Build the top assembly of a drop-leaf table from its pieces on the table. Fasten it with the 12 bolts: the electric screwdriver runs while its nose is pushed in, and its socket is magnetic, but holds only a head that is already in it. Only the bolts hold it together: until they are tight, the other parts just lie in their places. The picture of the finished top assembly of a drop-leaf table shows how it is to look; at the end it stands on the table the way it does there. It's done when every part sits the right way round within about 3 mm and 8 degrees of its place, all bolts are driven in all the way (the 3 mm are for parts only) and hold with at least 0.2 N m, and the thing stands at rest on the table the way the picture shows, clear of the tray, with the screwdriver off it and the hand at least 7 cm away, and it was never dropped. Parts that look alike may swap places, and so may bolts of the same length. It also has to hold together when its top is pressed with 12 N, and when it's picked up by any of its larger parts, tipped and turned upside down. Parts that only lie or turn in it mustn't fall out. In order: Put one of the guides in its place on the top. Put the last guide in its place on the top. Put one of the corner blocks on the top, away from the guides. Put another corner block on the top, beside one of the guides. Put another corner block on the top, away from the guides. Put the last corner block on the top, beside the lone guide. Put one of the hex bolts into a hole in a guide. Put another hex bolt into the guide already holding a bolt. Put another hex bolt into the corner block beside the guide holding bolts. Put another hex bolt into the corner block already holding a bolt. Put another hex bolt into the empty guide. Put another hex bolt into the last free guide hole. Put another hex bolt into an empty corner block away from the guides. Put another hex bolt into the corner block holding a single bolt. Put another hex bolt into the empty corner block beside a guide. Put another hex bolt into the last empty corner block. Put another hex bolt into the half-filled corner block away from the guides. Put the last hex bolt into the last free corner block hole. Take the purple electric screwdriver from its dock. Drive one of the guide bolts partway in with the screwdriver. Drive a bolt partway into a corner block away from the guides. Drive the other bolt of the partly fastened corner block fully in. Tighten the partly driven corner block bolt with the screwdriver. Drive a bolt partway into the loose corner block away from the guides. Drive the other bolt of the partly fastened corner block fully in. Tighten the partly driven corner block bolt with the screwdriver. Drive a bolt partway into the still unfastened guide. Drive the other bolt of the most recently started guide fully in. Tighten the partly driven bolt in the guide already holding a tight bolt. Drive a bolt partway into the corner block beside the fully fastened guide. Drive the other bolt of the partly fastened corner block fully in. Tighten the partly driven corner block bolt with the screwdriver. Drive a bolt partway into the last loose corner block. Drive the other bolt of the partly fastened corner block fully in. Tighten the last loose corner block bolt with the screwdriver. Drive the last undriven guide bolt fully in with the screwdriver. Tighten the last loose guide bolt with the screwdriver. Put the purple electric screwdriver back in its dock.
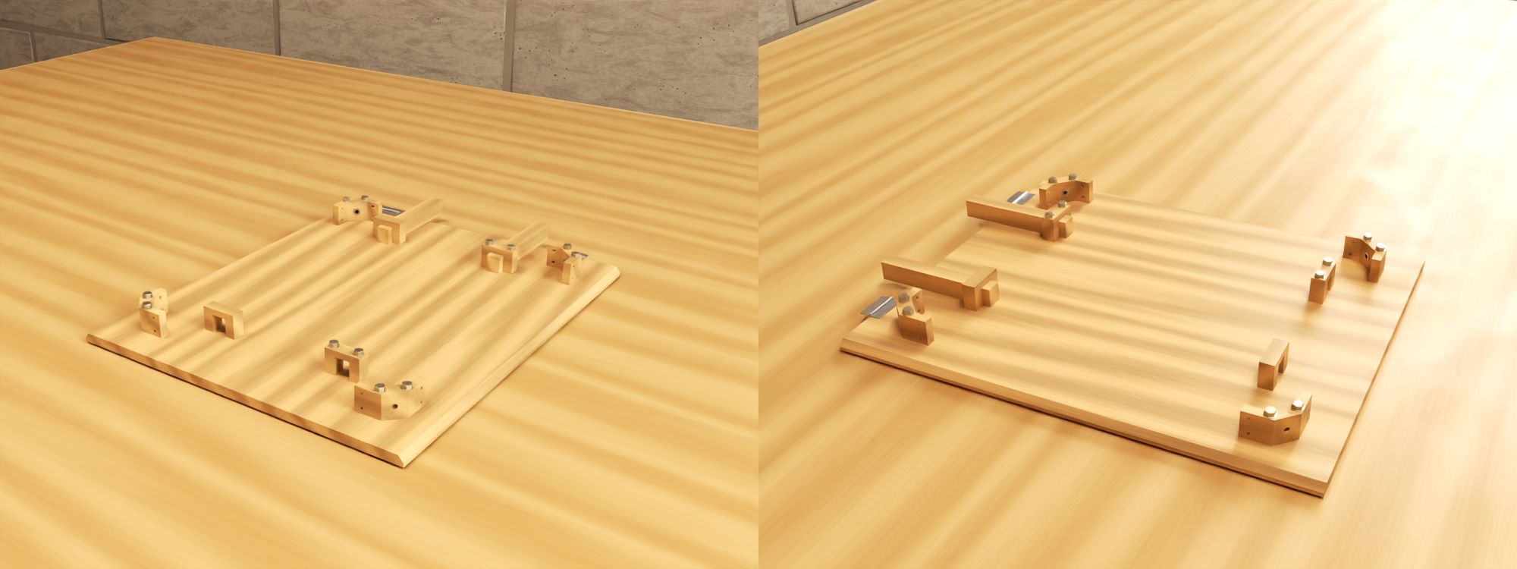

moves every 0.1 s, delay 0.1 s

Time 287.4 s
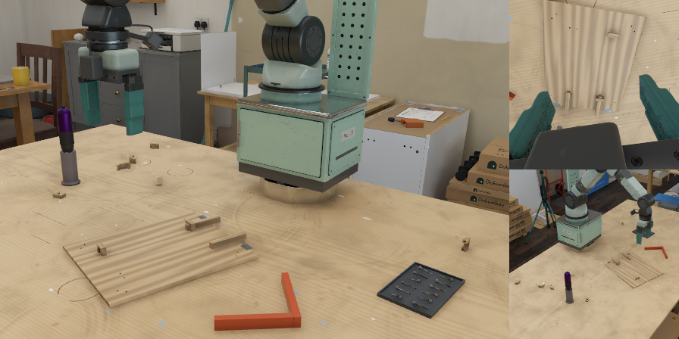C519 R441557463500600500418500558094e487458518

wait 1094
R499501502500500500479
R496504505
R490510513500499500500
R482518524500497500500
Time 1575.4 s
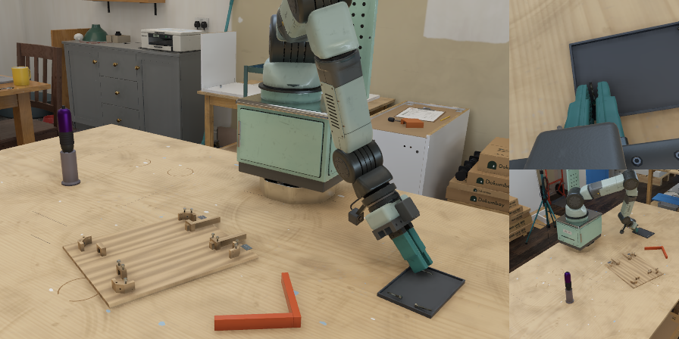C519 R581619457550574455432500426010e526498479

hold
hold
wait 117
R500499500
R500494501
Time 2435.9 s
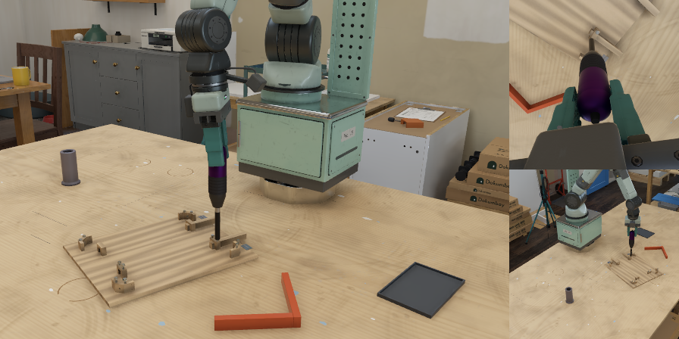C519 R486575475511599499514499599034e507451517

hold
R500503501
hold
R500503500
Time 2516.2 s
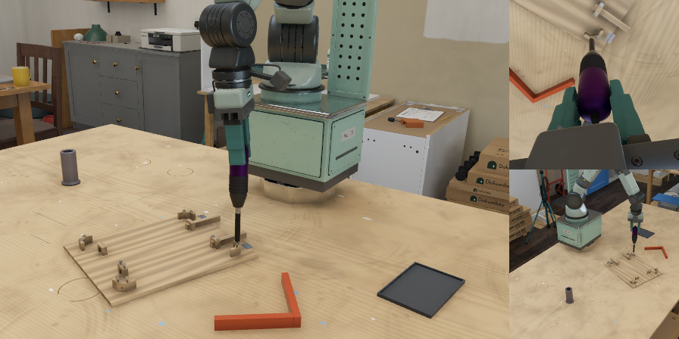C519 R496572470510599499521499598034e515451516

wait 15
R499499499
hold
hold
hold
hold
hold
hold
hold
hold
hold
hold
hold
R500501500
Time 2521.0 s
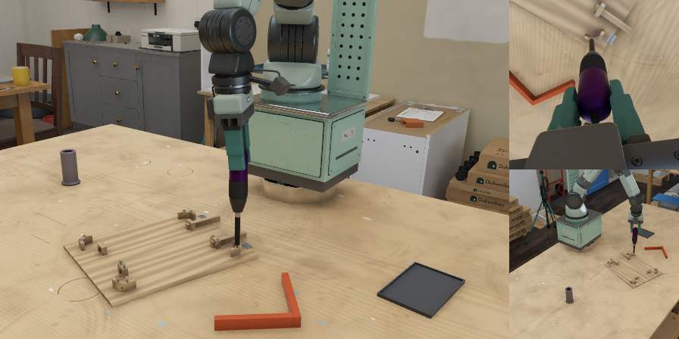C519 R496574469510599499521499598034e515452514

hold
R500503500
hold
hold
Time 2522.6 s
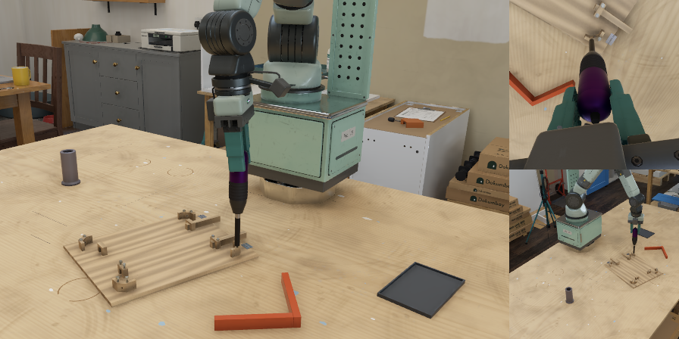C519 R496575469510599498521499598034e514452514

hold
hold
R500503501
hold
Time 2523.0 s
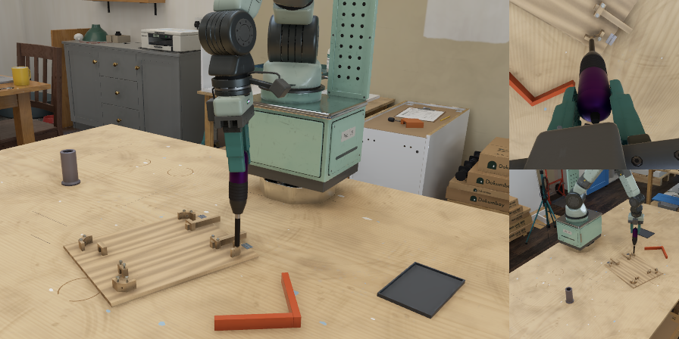C519 R496575469510599499521499598034e514452513

hold
hold
hold
R500504501
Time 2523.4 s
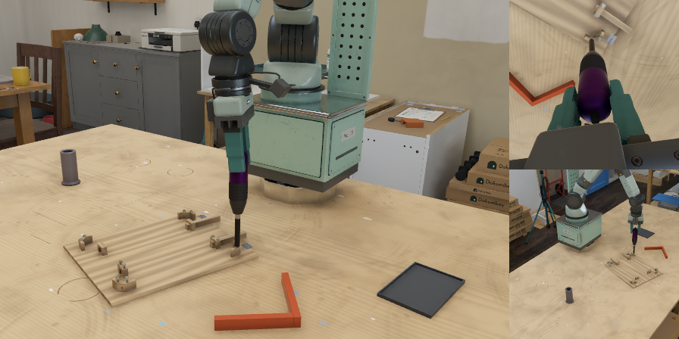C519 R496575469510599498521499598034e514452513

hold
R500503500
hold
hold
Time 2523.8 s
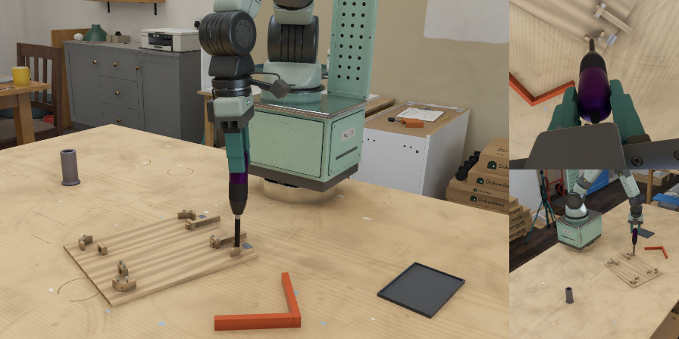C519 R496576469510599499521499598034e514452513

R500503501
hold
hold
hold
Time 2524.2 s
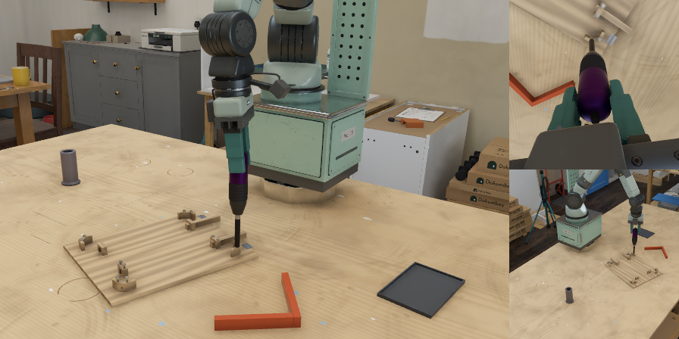C519 R496576469510599498521499598034e514452513

R500503501
hold
hold
R500503500
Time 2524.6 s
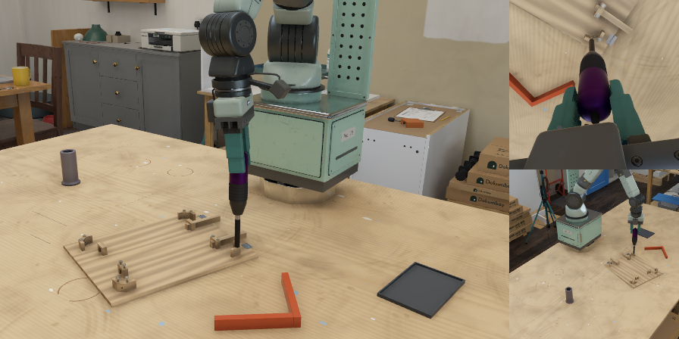C519 R496576469510599498521500598034e514452513

hold
hold
R500503501
hold
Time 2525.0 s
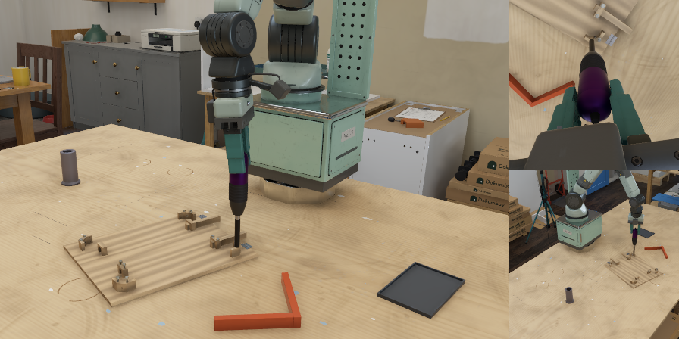C519 R496576469510599499520499598034e514453513

R500503501500501500500
hold
hold
hold
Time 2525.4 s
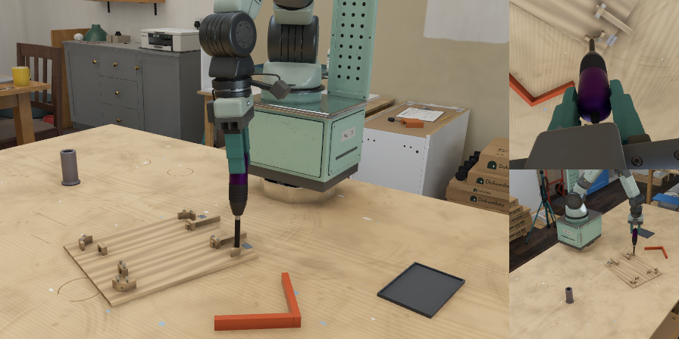C519 R496576469510599498520500598034e514453513

R500504500
hold
R500503500
hold
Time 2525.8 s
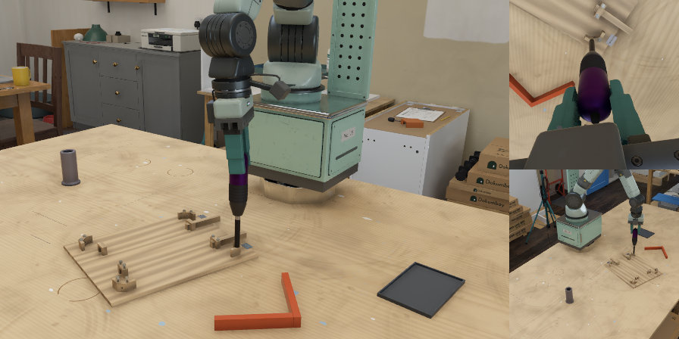C519 R496576469510599499520499598034e514453513

hold
hold
hold
hold
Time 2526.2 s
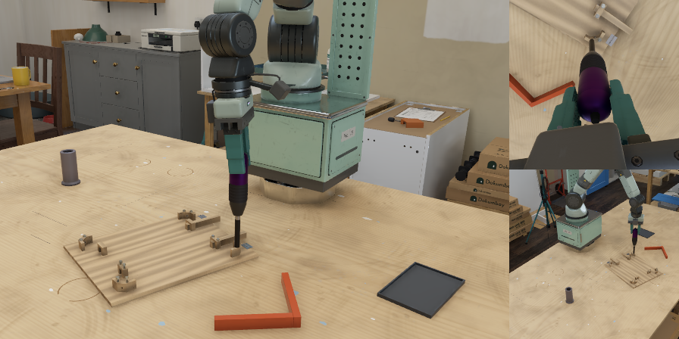C519 R496576469510599499520499598034e514453513

R500503501
hold
hold
hold
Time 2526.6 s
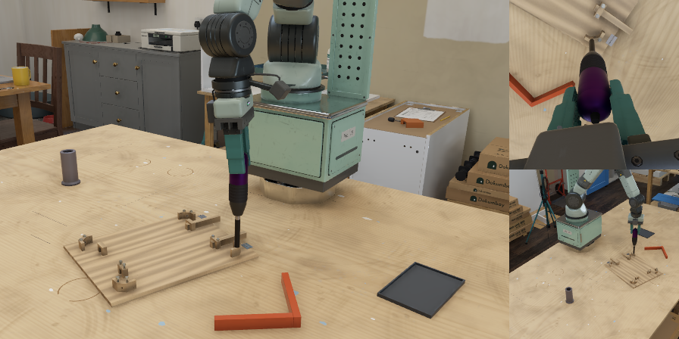C519 R496576469510599498520499598034e514453513

hold
hold
hold
hold
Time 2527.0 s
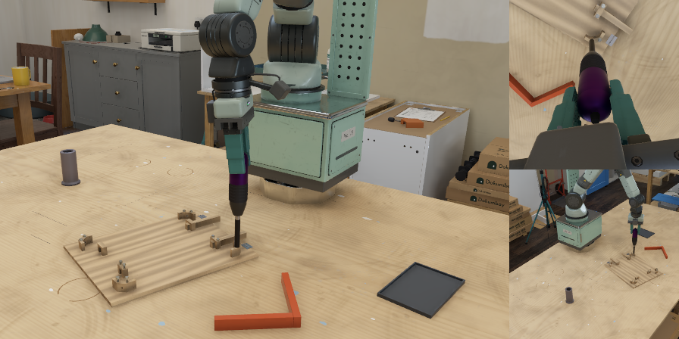C519 R496576469510599498520499598034e514453513

hold
hold
hold
hold
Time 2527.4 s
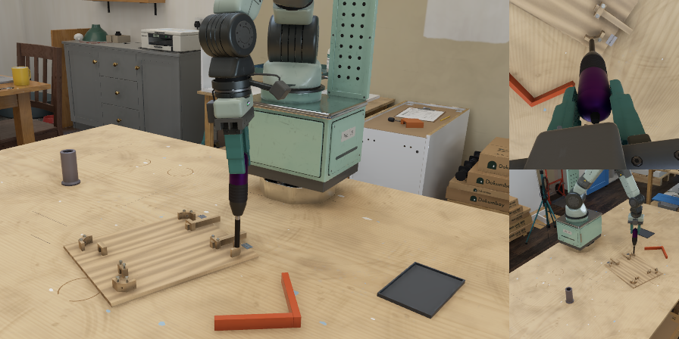C519 R496576469510599498520499598034e514453513

hold
hold
hold
hold
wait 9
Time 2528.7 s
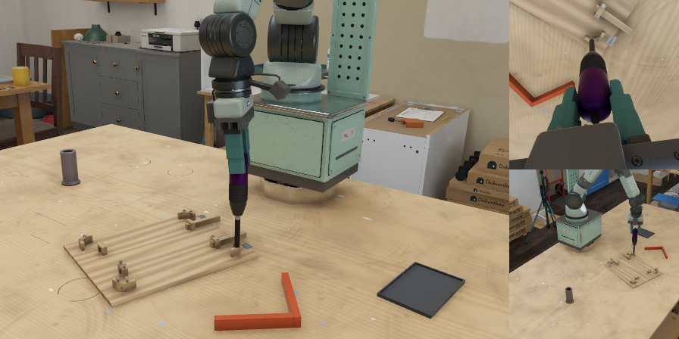C519 R496576469510599498520499598034e514453513

hold
hold
hold
hold
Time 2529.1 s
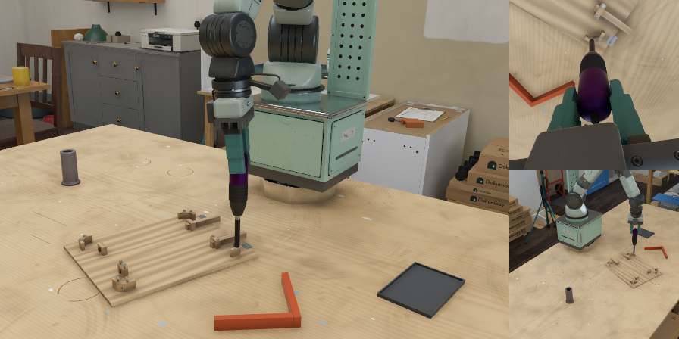C519 R496576469510599498520499598034e514453513

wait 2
R499501502499500500500
R498498504497500499500
R497498508495500498500
R496500511493500498500
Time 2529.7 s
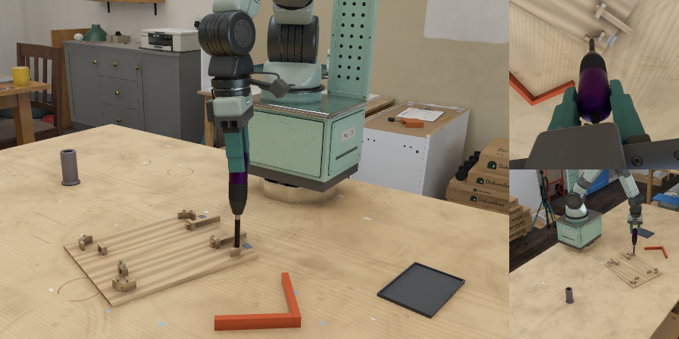C519 R495575470511599497520501598034e513452514

R496501513491500497500
R495502515490500497500
R494502516490500496500
R494504517490500496500e463498525
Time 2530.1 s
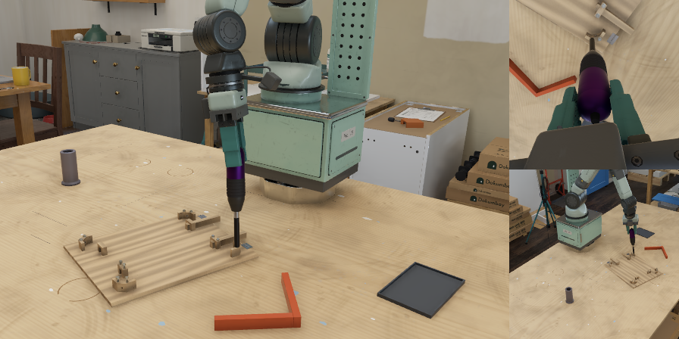C519 R494576475515597484520513597034e505449522

R494505517490500497500
R495505517489500497500
R494506516490500496500e452510533
R494506515491500496500
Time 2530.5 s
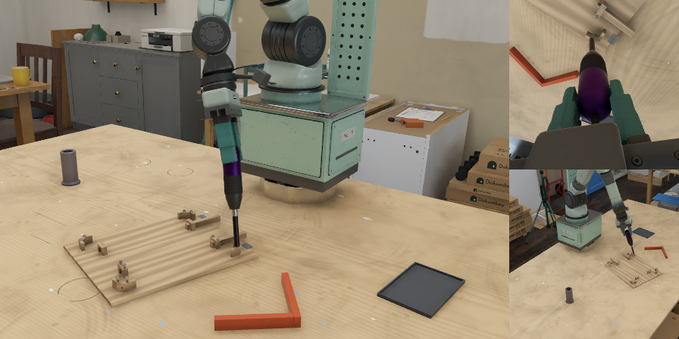C519 R492577482520593468521528594034e489449535

R496505512493500497500
R497504510494500498500
R499500506496500499500
R500497503
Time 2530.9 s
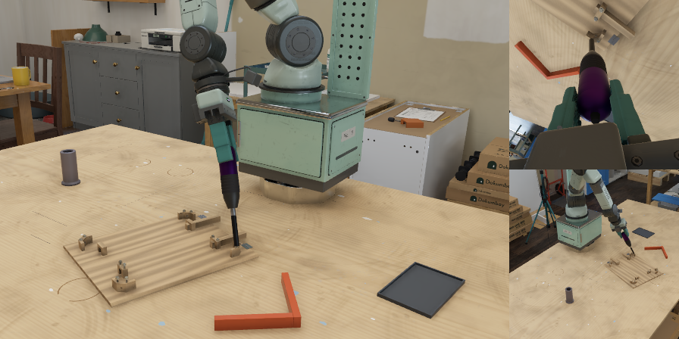C519 R490579486523587457523538590034e469456551

R502494498501499500500
R502490494505499502500
R502487490507500503500
R504486488507500503500
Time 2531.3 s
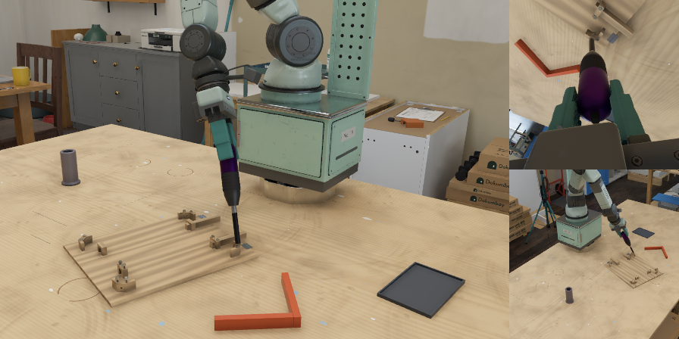C519 R490577486524588459522536591034e476452547

R503487488508501502500
R504488488509501503500
R505488487511502504500
R506488485513502504500
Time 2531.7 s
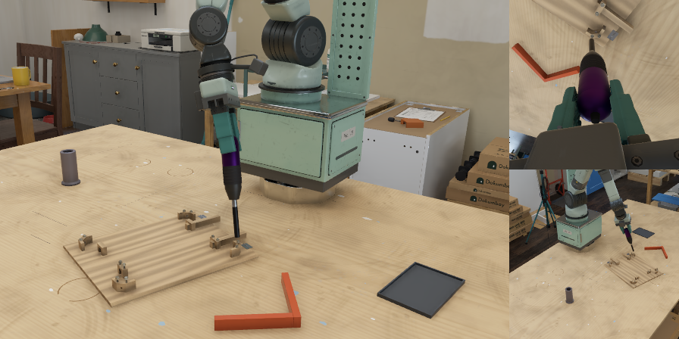C519 R492572482520593470522525594034e496445535

R505490485515502505500
R504495487515501505500
R504499489513501505500
R503501491509501504500
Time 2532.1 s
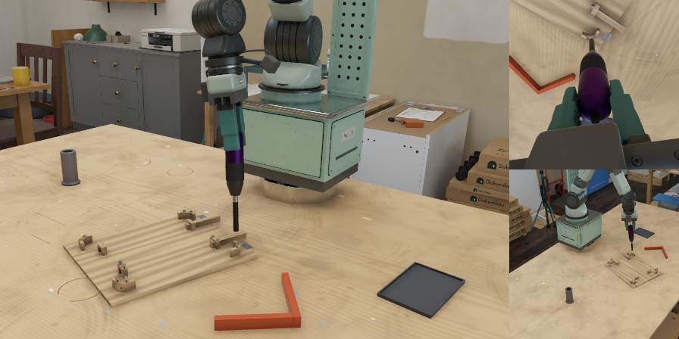C519 R493568476513599490523507597034e509446526

R501501495
R500500498501500500500
hold
hold
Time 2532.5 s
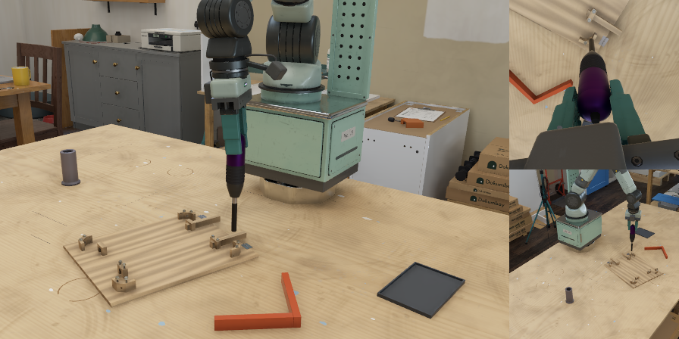C519 R494569474510600498523500597034e512448522

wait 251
R501499500
R504501499
R506503498
R505506498
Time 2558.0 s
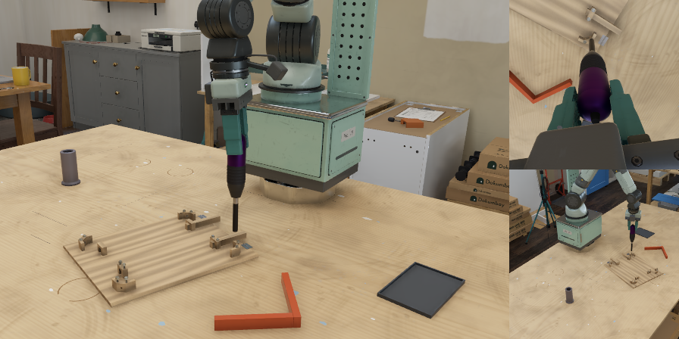C519 R495569474510599498523500597034e512448521

R503508499
R501507500
R500505501
R499502500
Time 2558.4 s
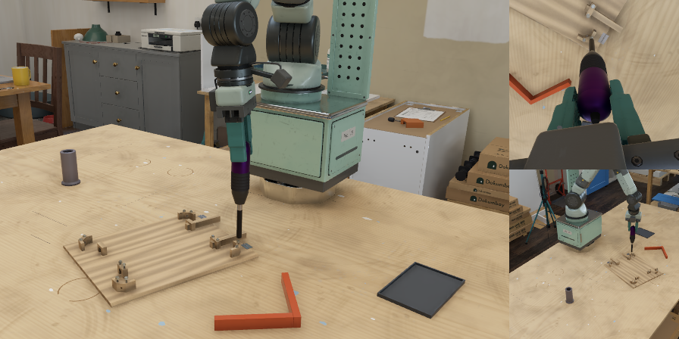C519 R496572473510599498523500597034e512449519

R500501500
hold
hold
hold
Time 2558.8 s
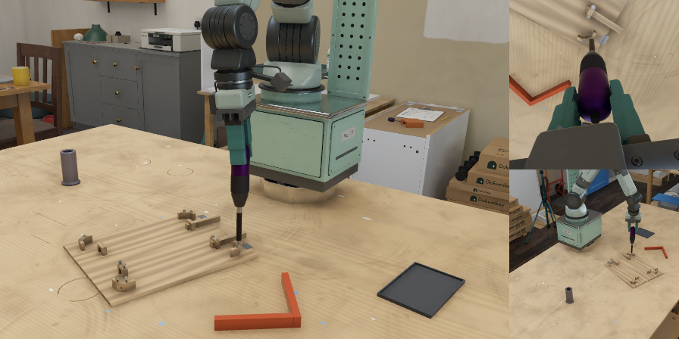C519 R496573473510599498523500597034e512449518

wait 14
R499499501
hold
hold
hold
hold
hold
hold
hold
hold
hold
hold
hold
hold
R500501500
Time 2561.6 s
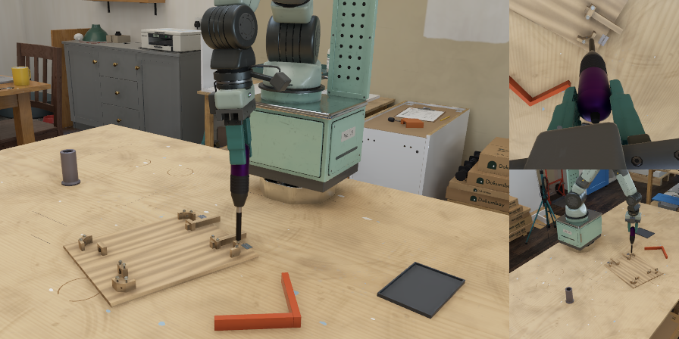C519 R496573473510599498523500597034e512449519

R500502500
R500503500
R499504500
hold
